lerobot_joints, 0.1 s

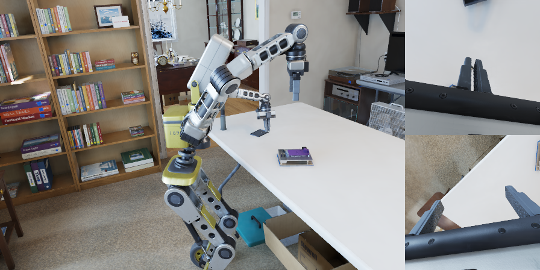R joints 149 23 -128 56 -42 114 -156, 442 -231 1277, 0 0 -100, 0 100 0, 110. L joints 75 85 -92 67 -63 76 91, 368 552 829, 8 -34 -94, 91 40 -7, 6. Torso joints 366. Base. Camera 316 -1383 1580, -18 91 -37, 98 16 -8
{"right_j1.pos": 149.5, "right_j2.pos": 23.2, "right_j3.pos": -128.2, "right_j4.pos": 55.6, "right_j5.pos": -41.6, "right_j6.pos": 114.1, "right_j7.pos": -155.8, "right_grip.pos": 100, "left_j1.pos": 74.6, "left_j2.pos": 84.6, "left_j3.pos": -92.3, "left_j4.pos": 67.1, "left_j5.pos": -63.4, "left_j6.pos": 76.0, "left_j7.pos": 90.7, "left_grip.pos": 6, "t1.pos": 365.9, "forward.pos": 0.0, "left.pos": 0.0, "turn_left.pos": 0.0}

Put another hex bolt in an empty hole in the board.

{"right_j1.pos": 149.5, "right_j2.pos": 23.2, "right_j3.pos": -128.2, "right_j4.pos": 55.6, "right_j5.pos": -41.6, "right_j6.pos": 114.1, "right_j7.pos": -155.8, "right_grip.pos": 100, "left_j1.pos": 72.8, "left_j2.pos": 84.4, "left_j3.pos": -90.9, "left_j4.pos": 69.7, "left_j5.pos": -58.7, "left_j6.pos": 75.4, "left_j7.pos": 73.1, "left_grip.pos": 3, "t1.pos": 365.9, "forward.pos": 0.0, "left.pos": 0.0, "turn_left.pos": 0.0}
